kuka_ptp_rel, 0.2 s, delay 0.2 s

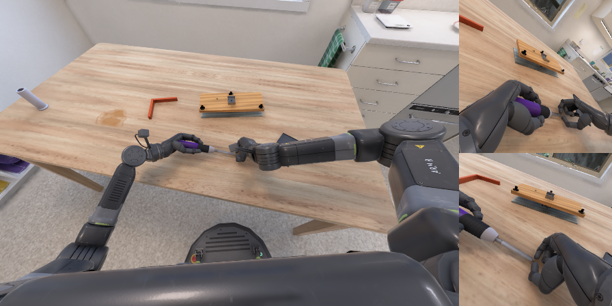R joints 77 39 -108 117 18 -59 117, 447 -58 -2, 5 37 -93, 100 -9 1, 0, tips 18 36 107, 19 59 108, 6 43 73, -10 40 63, -21 39 59. L joints 13 28 -13 102 80 -53 33, 461 95 51, -14 -93 -33, -98 8 18, 23, tips 15 -26 124, 23 -64 125, 6 -64 125, -10 -43 56, -22 -42 51. Torso joints 243. Base. Head -3 53. Camera 107 -4 557, 53 -4 -85, -6 -100 1

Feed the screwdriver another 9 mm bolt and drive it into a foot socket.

R: PTP_REL {A1 -0.20, A2 -0.15, A3 0.02, A4 -0.12, A5 -0.18, A6 -0.05, A7 0.08}
R: GRIP(0.6)
L: GRIP(7.7)
